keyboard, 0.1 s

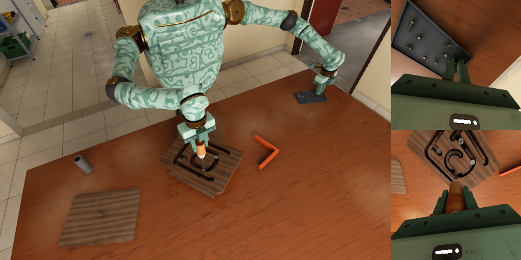R -52 589 441, 0 100 0, 88 0 47, 34. L 597 823 929, 0 100 0, 86 0 52, 10. Base. Camera 840, -9 75 65, 99 11 0

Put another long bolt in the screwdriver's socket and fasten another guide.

R> x10 L> w1 x3
